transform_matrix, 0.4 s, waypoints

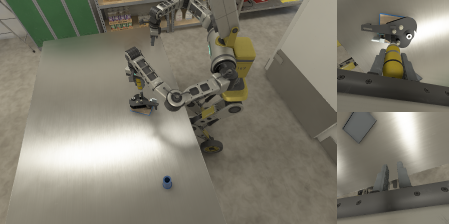R 462 -230 932, 17 2 -98, 13 -99 0, 20. L 501 178 959, -2 -3 -100, 94 -34 -1, 31. Base. Camera 321 879 1743, 2 -55 -83, -100 -2 0
right matrix: 0.976 0.134 0.172 0.462 0.132 -0.991 0.022 -0.230 0.174 0.001 -0.985 0.932; gripper: 0.020
left matrix: 0.343 0.939 -0.018 0.501 0.939 -0.344 -0.026 0.178 -0.031 -0.008 -0.999 0.959; gripper: 0.031
base: 0.000 0.000 0.000

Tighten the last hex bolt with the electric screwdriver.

right matrix: 0.976 0.134 0.172 0.463 0.132 -0.991 0.022 -0.230 0.173 0.001 -0.985 0.932
left matrix: 0.344 0.939 -0.016 0.515 0.939 -0.344 -0.024 0.161 -0.028 -0.007 -1.000 0.975; gripper: 0.022
base: 0.000 0.000 0.001
